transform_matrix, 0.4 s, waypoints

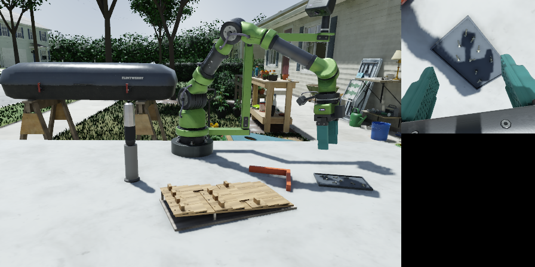R 284 419 118, 8 9 -99, -75 67 0, 77. Camera 1157 4 359, -97 2 -24, 2 100 1
matrix: -0.661 -0.746 0.084 0.284 -0.740 0.666 0.091 0.419 -0.124 -0.002 -0.992 0.118; gripper: 0.077

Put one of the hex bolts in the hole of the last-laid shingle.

matrix: -0.785 -0.480 0.393 0.314 -0.430 0.878 0.212 0.455 -0.446 -0.002 -0.895 0.107; gripper: 0.011
